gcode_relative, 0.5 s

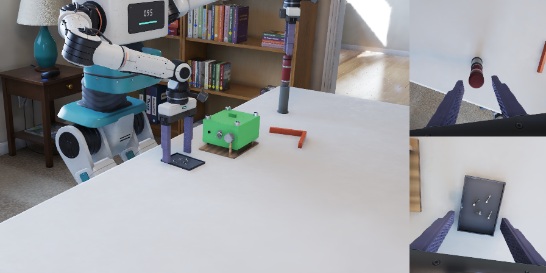R 404 -196 23, 0 0 -100, -9 -100 0, 92. L 471 484 256, 0 0 -100, 50 -86 0, 56. Camera 1226 -1449 615, -47 81 -34, 86 51 3

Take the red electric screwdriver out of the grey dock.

T1 G91 G1 X10.3 Y-4.7 Z19.4 A-0.1 B0.4 C31.7 S51.8
T2 G91 G1 X0.0 Y2.4 Z-63.8
